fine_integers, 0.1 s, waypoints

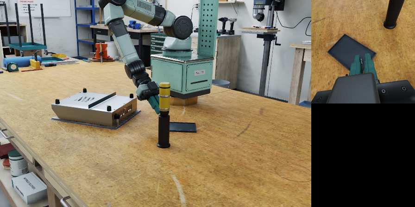R 324 224 832, -1 77 -64, 100 1 0, 11. Camera 1094 1133 1217, -61 -74 -29, -78 63 1
32370,22424,83179,-16849,-17073,-7984,1083

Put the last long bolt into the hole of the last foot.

31232,23883,80187,-16048,-17340,-7826,1083
